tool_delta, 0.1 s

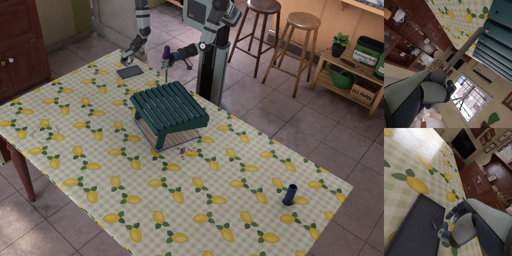R -315 1402 2036, 0 100 0, -98 1 -19, 2, tips 15 29 90, 15 51 91, 5 36 62, -8 34 55. L -69 1132 1641, -36 9 -93, 93 -7 -36, 0, tips 30 -53 87, 17 -30 59, 4 -29 58, -8 -27 54. Base. Camera 1449, 5 69 73, 100 -7 0

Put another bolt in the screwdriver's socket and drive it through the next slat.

R500500503500500515499t500500500i500500500m500500500r500500500 L500500500500500500500t499499499i502492490m500491493r499491490 B500500500
